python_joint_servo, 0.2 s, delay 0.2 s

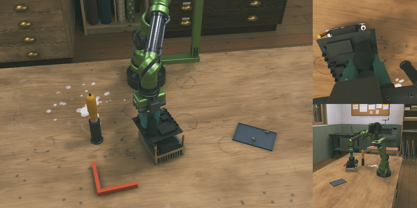R joints -24 25 -37 98 -4 73 -57, 421 -34 152, 0 0 -100, 32 -95 0, 34. Camera 1372 -139 1070, -74 10 -66, 13 99 0
arm.servo_j([-0.416, 0.429, -0.637, 1.711, -0.068, 1.281, -0.992])
arm.gripper.move(0.034)

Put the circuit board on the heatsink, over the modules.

arm.servo_j([-0.424, 0.458, -0.620, 1.706, -0.040, 1.254, -0.967])
arm.gripper.move(0.020)
